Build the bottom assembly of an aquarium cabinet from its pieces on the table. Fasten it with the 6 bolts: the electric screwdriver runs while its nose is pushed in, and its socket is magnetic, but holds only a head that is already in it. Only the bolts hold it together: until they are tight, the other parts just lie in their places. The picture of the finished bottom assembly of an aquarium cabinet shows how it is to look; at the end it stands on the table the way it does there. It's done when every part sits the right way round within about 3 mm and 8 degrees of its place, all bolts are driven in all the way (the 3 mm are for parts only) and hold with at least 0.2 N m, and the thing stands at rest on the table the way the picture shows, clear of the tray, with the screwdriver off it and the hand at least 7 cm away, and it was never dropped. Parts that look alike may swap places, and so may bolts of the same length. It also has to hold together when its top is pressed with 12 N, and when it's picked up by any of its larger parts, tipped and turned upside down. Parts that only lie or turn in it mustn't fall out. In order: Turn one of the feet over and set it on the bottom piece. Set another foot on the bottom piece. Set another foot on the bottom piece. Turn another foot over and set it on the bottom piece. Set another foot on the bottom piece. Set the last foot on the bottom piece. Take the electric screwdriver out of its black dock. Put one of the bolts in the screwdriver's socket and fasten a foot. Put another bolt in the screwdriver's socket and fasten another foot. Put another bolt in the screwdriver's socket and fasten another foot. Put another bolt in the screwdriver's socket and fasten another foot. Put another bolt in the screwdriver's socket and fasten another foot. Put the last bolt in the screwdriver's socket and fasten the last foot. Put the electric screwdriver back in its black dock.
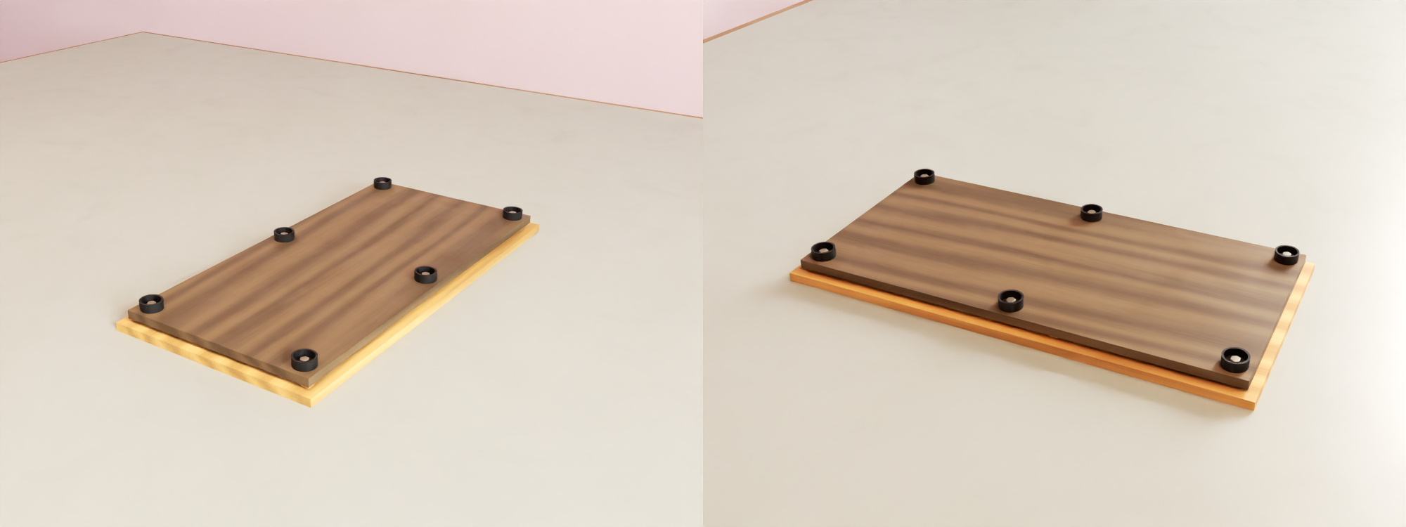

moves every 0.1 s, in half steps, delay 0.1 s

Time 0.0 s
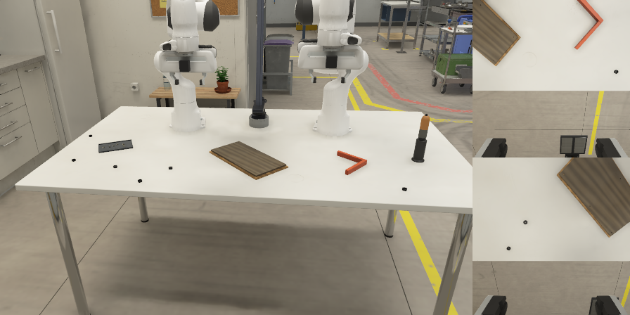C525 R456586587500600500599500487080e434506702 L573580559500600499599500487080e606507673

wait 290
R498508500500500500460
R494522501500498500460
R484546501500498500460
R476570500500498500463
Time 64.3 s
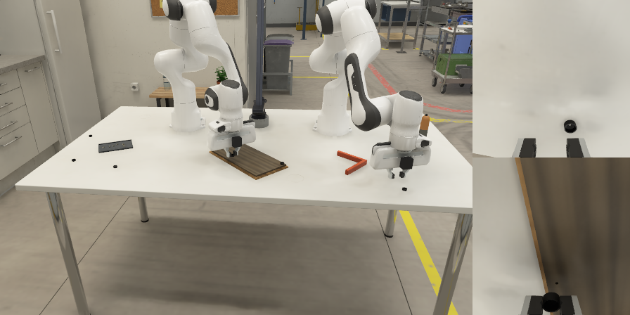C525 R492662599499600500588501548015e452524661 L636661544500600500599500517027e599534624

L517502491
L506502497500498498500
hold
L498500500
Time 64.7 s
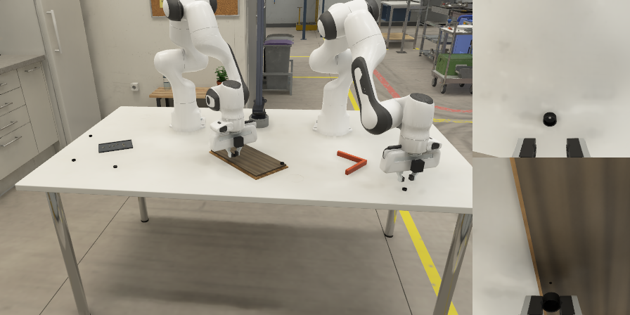C525 R493662599500600500587500549015e452524661 L642662542500600500598500521027e600537622

hold
hold
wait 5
R500504500 L500504500
R500512500 L500512500
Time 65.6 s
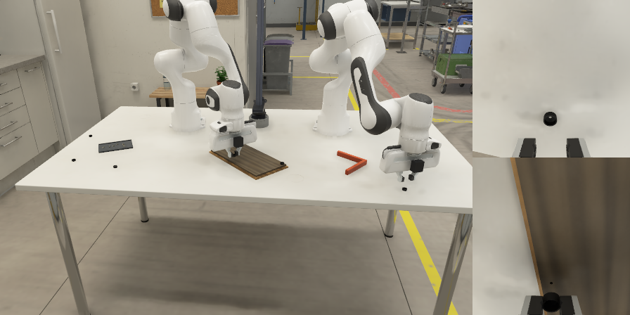C525 R493662599500600500587500549015e452524661 L642662542500600500598500521027e600537622

R500518500 L500522498
R500518500 L500530498
R500514500 L500532498
R500510500 L500524498
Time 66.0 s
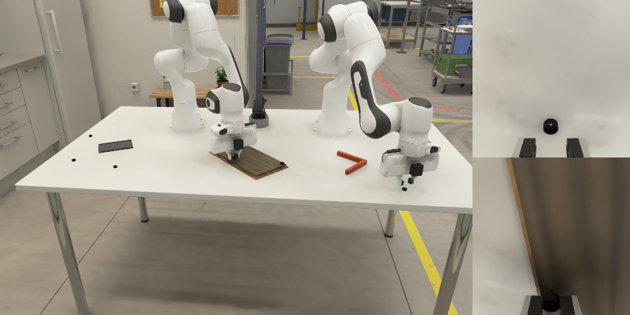C525 R493665599500600500587500549015e453526659 L641666541500600500598500521027e600539620

L500514498
R500502500 L500506500
R500504500 L500506502
L500504500
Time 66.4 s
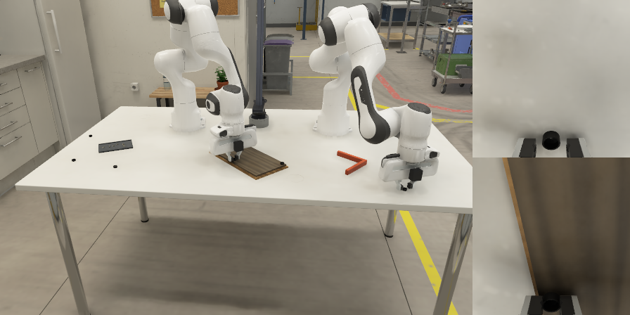C525 R493666599500600500587500549015e454527658 L641670541500600500598500521027e600542618

R500502500
R500502500 L500502500
L500502500500500500490
hold
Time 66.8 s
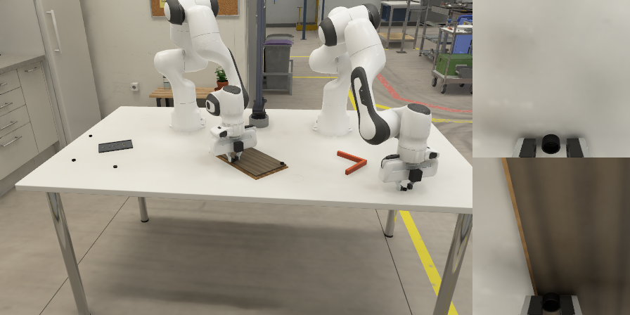C525 R493667599500600500587500549015e454527658 L641670541500600500598500521027e600542618

R500502500
hold
L500500500500500500494
hold
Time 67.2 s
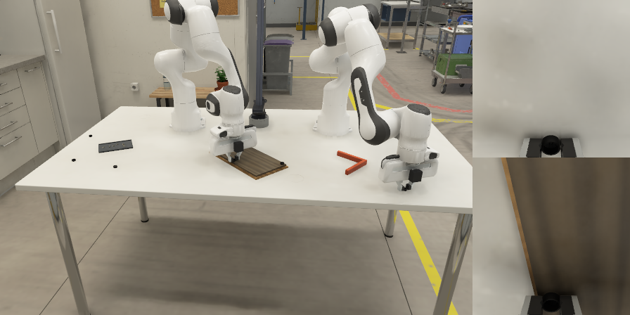C525 R493667599500600500587500549015e454527658 L641671541500600500598500521015e600542618

L500500500500500500494
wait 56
R500502500500500500514
R500502500500500500512
hold
hold
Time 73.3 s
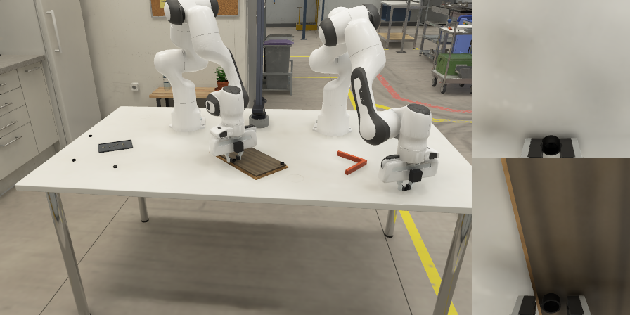C525 R493667599500600500587500549028e454527658 L641671541500600500598500521014e600542618

R500496500 L500496500
R500482500 L500482500
R494466499500502500500 L492466501500502500500
R467450498500508500500 L471448505500506500500
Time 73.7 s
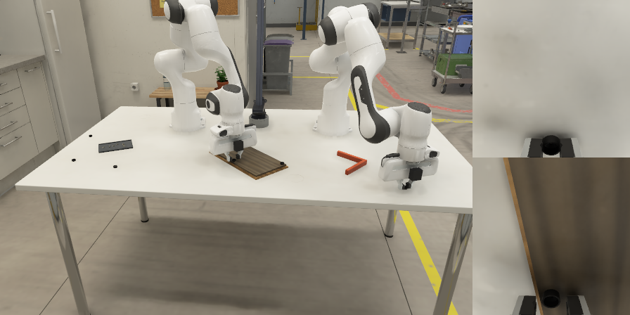C525 R493665599500600500587500549027e454526659 L641668541500600500598500521014e600541618

R437448500502516500500 L445442512500512500500
R412464498502522500500 L418456519500518500500
R400486498500524500500 L405480524502520500500
R394498497500524500500 L397490525502520500500
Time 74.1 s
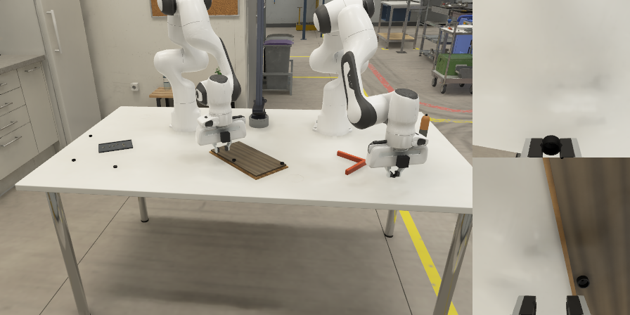C525 R479656599500600500592500538027e447519666 L628658544500600499599500511014e597532626

R393498495500526500500 L397490523500520500500
R394498497502526502500 L394490522500522502500
R392496498502526502500 L395492524500522502500e467486529
R394496497500524500500 L397492523500520500500
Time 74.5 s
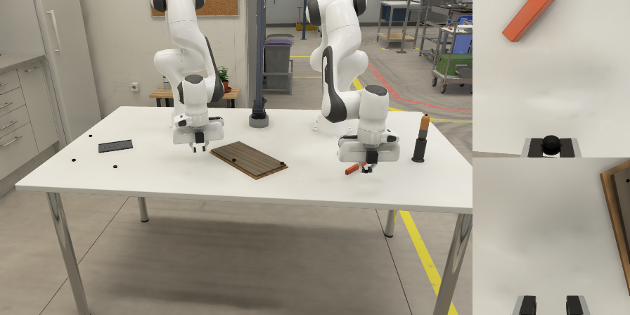C525 R456656598500600500598500520027e440517668 L606656549500600499600500496014e591527633

R394498497500524500500 L398494523500520500500
R394498497500526502500 L398498523502522500500
R394498497500526502500 L397500523500522500500
R394502497500526500500 L397500523500522500500
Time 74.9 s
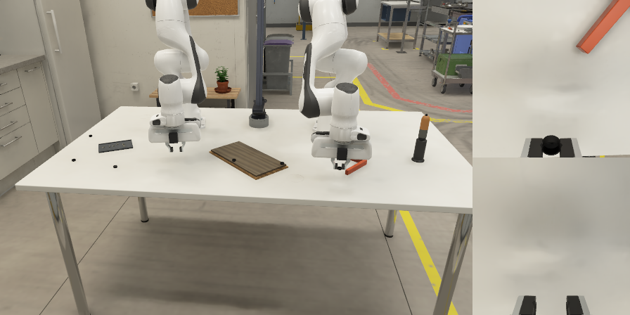C525 R433655597500600500600500502027e433516669 L584655554500600500598500480014e584525639

R394504497500526500500 L397502523500522502500
R392506498500526502500 L396504521500522502500
R392508498500524502500 L394504522500522500500
R394514499500524500500 L397506523500520500500
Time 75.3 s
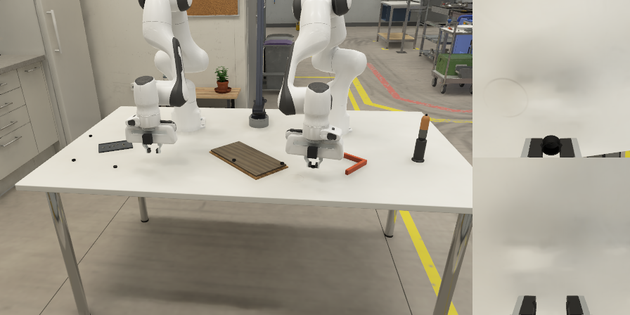C525 R411656597500600500599500483027e427517668 L562656559500600499594500465014e579525642

R394516499500526500500 L397508523500520502500
R396516499500526502500 L399512525500520502500e461516509
R398516497500524502500 L397514525500522500500
R410516496498522500500 L397516525500522500500
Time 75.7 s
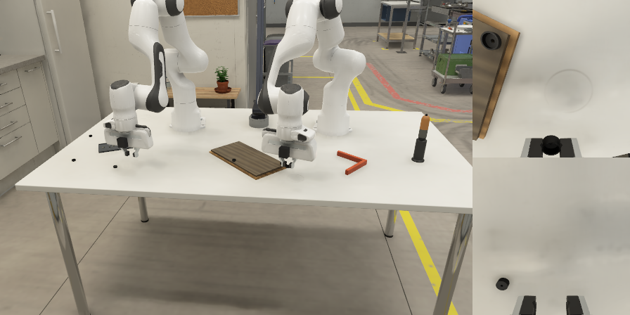C525 R388659597500600501594500465027e419520664 L540658564499600500587500451014e572528644

R424514498498518500500 L402516522500520500500
R447510500500512502500 L412514520498518502500
R469506500500508502500 L428512517498516502500
R487502498 L449510511500510500500
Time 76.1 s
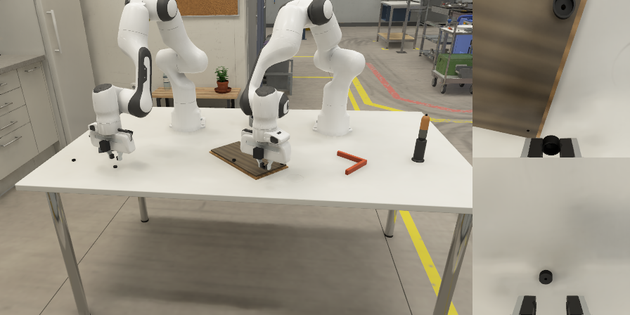C525 R374662596500600501589500454027e413524660 L520661569500600500579500439014e564533645

L469506508500506500500
hold
hold
L500498498
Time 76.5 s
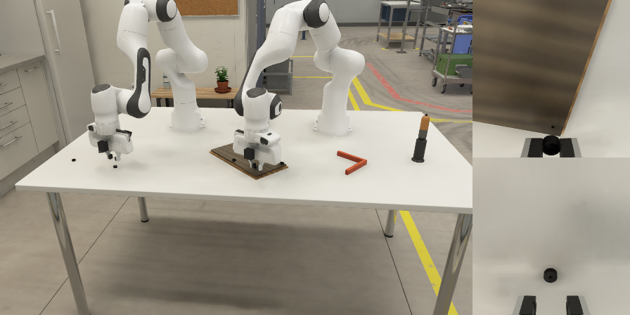C525 R373662596500600500588500453027e413525660 L514662570500600499577500436014e561535645

hold
R500500500 L500500500
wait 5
R500506500 L500506500
R500514500 L500514500
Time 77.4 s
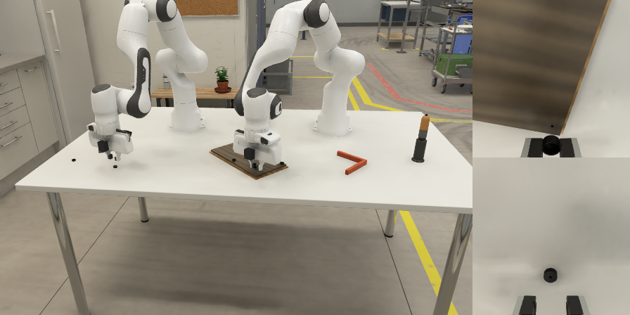C525 R373662596500600500588500453027e413525660 L514662570500600500577500436014e561535645

R500526502 L500518500
R500532502 L500514500
R500530502 L502512500
R500518500 L502508498
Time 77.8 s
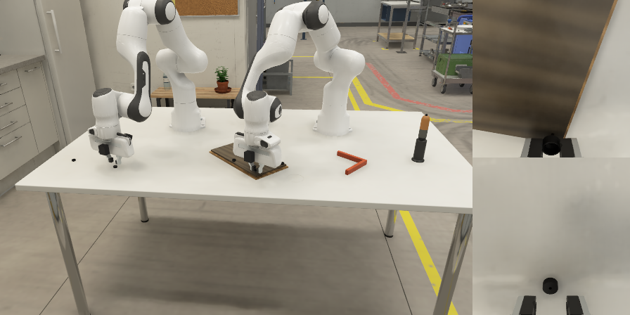C525 R373667596500600500589500453027e411527657 L514665570500600500577500436014e560537644

R500510500 L500504498
L500502500
R500504502 L500504500
L500504500
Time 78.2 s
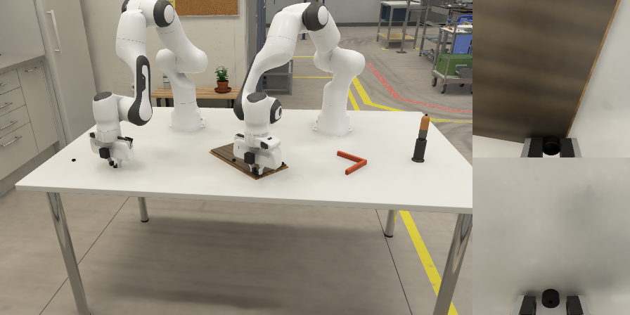C525 R373670596500600500588500453027e410529655 L514667570500600500577500436014e560538644

hold
R500500500500500500490
hold
hold
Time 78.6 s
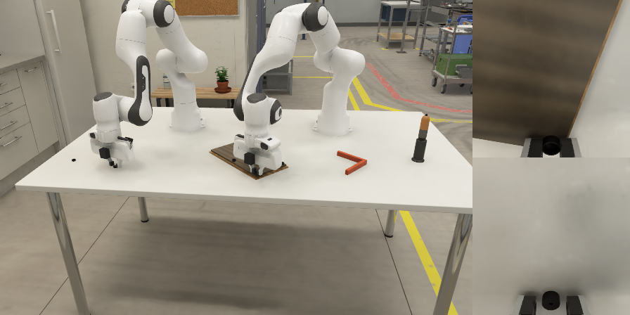C525 R373670597500600500588500453026e410529655 L514667570500600500577500436014e560538644

hold
R500500498500500500494
hold
R502500500500500500494
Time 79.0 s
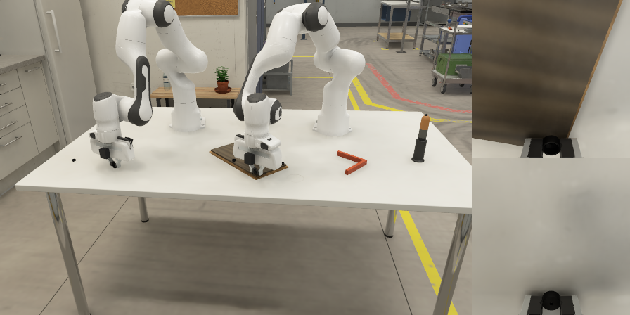C525 R373670596500600500588500453015e410529655 L514667570500600500577500436014e560538644

hold
R500500500500500500494
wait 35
L500502500500500500514
L500502500500500500512
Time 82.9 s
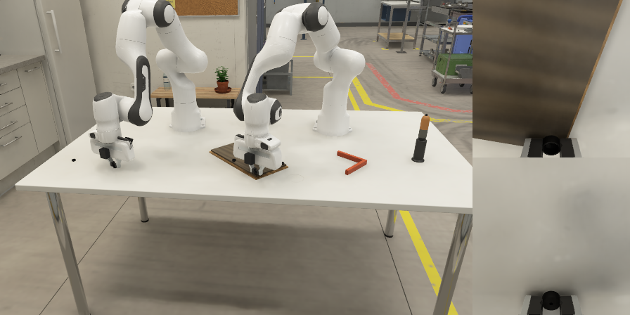C525 R373670596500600500588500453015e410529655 L514667570500600500577500436014e560538644

hold
hold
R500498500 L500498500
R500486500 L500486500
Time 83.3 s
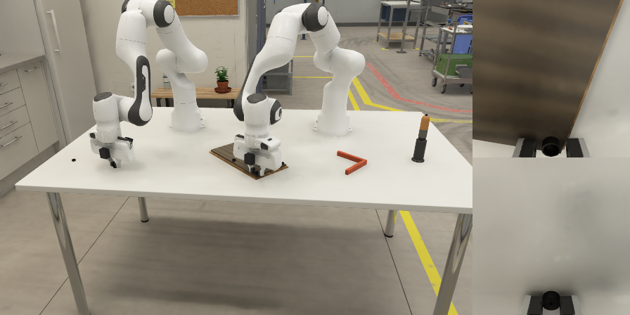C525 R373670596500600500588500453015e410529655 L514667570500600500577500436026e560538644

R502468500500500498500 L500470500500500502500
R520446500499502492500 L500448502500502512500
R545432500499504484500 L501432506502502522500
R571434499499506474500 L501436508504504530500
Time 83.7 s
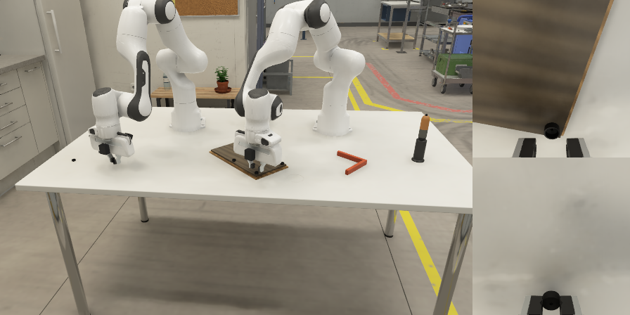C525 R375664597502600500588498453015e412525659 L514661570496600500576503435026e563534645

R587448500500508465500 L502454510505506536500
R598460500499510462500 L504468509505506538500
R598464500499510462500 L503470507505504538500
R595468498499510462500 L501472508505504538500e542484494
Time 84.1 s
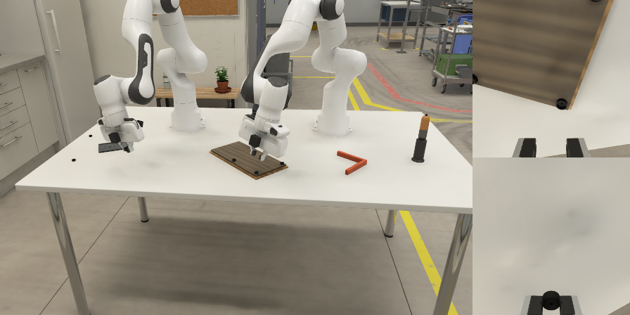C525 R392652596523597498583479448015e415518669 L515651572472596502571522433026e575526644

R593472497499508462500 L503474507505504538500
R593478495501508461500 L502476510503504538500
R590482493501508461500 L502478510503504536500
R590484493501508461500 L500478510503506538500
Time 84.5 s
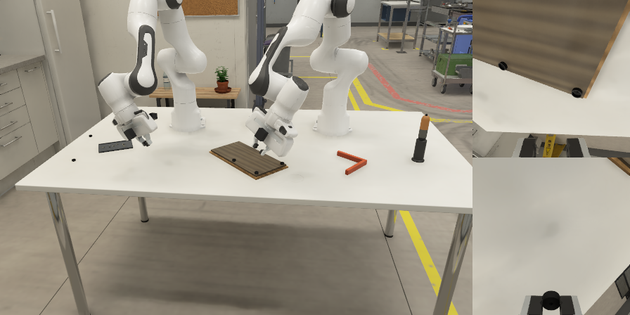C525 R412646596548588494570458443015e417515673 L516645574448585506560541432026e584523643

R588484494501508461500 L501478508503504538500
R588484494501508461500 L503478507503504538500
R588482492503506461500 L502476510503504538500
R590478489503506461500 L503478507503504538500
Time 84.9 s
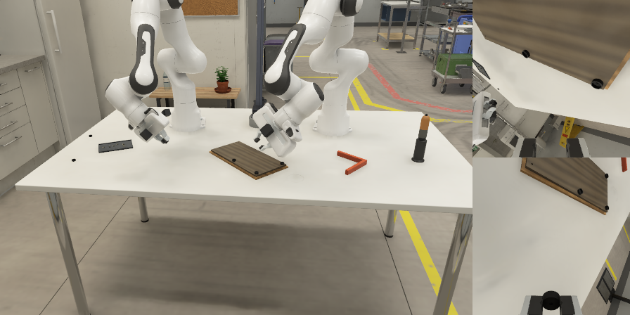C525 R431643594569572491553441439015e418515672 L516640576427568509544556430026e590521641

R589474485503506461500 L503478507501502538500
R591472485503506461500 L504478509501502538500
R595472484505504460500 L504476509501504538500
R597472484505504460500 L506476509501504538500
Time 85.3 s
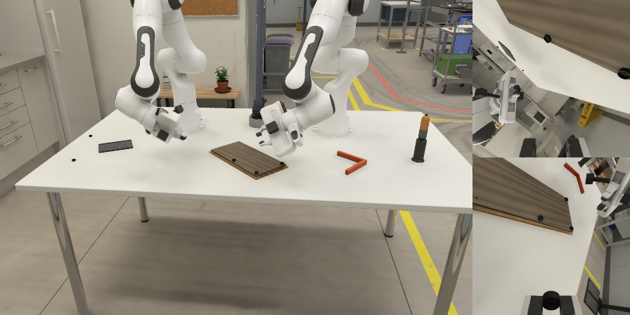C525 R450638592586550490532431435015e418517669 L516635578412546510526566430026e595521640

R598472482505504460500 L506476509501502538500
R602472481505504460500 L502476510503502538500
R607472482505504460500 L496474511501502538500
R607474482503502463500 L478476512500502535500
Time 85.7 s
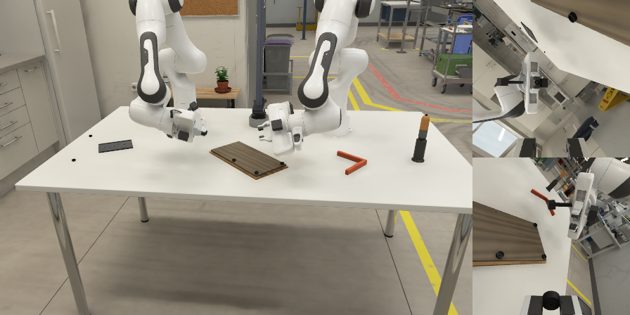C525 R470631588596525489511428432015e418521663 L517630580403520512506571429026e599523636

R605476483504502467500 L458484514501502526500
R595482484503502475500 L453490511501500516500
R583490489501502486500 L465498509501500508500
R562496493501502494500 L482500503
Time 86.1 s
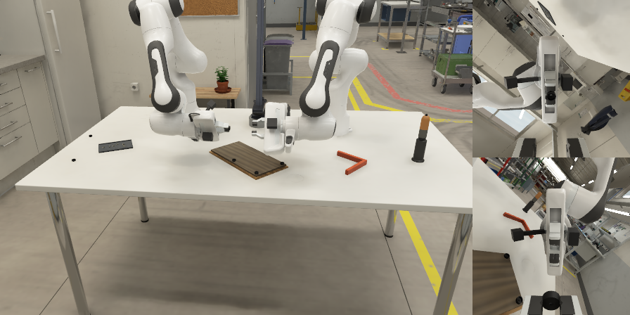C525 R492626585599503488494429430015e419526656 L510626582401501513492570429026e599527632

R540500495
R520500496
hold
hold
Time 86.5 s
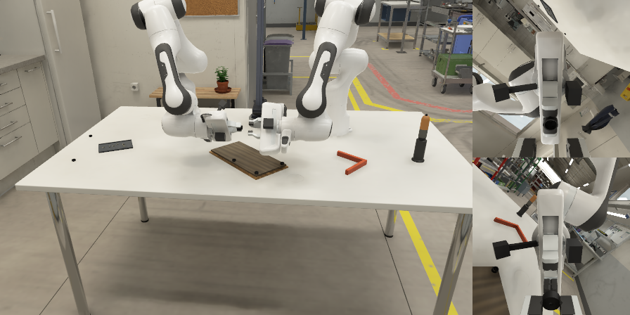C525 R502626583599500487491429430015e422528653 L508626582401500513491570430026e598527631

L500500500
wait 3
L494500501
L484500503
L478498504
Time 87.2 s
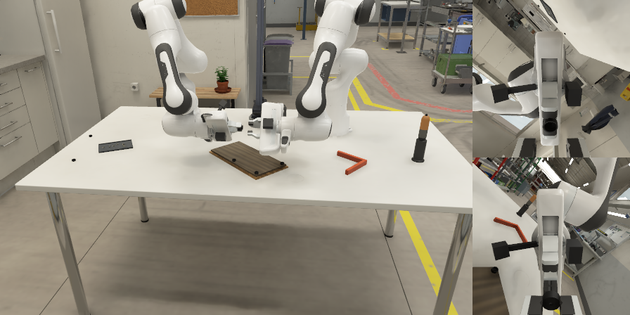C525 R502626583599500487491429430015e422528653 L507626583401500513491570430026e598527631

L480498502
L484498501
L488498502
L494498501
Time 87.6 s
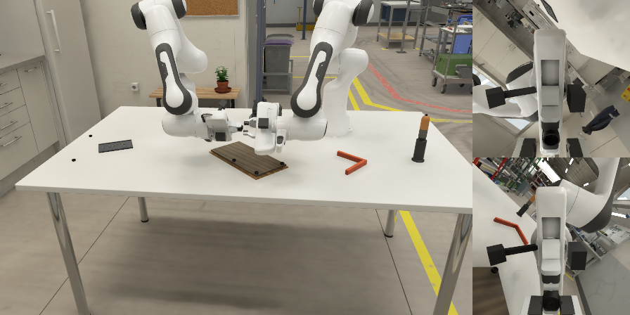C525 R502626583599500487491429430015e422528653 L503626583401500513491570430026e596528631

L496500501
hold
L496500501
hold
